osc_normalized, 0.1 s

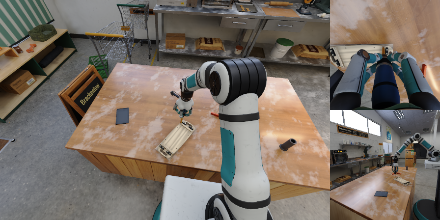R 601 166 151, 6 1 -100, 5 -100 -1, 28, tips 0 -25 146, 21 -6 146, 12 16 146, -12 17 147, -23 -6 146. Base. Camera 17 199 900, 61 9 -78, 15 -99 0

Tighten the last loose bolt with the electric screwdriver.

[0.000, 0.000, 0.000, 0.000, 0.000, 0.000, 0.83, 0.000, 0.000, 0.000, 0.000, 0.000, 0.000, 0.000, 0.000, 0.000, 0.000, 0.000, 0.000, 0.000, 0.000, 0.000, 0.000, 0.000, 0.000]
